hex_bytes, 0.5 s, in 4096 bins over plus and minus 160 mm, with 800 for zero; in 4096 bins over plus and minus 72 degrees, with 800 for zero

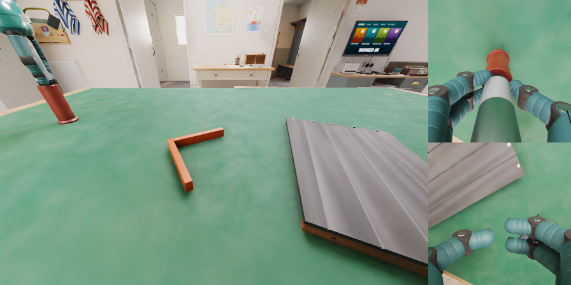R 396 15 215, 0 100 0, 76 0 65, 11, tips 0 -14 129, 12 13 131, -12 13 131. L -434 58 394, 0 100 0, 65 0 -76, 18, tips 0 18 145, 12 -17 146, -12 -18 146. Base. Camera 178, 0 54 84, 100 0 0

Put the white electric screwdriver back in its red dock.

800800800800800800EA58008008008008008008008008008018017F3800800800B10800A078B68006458828006178A0800800800
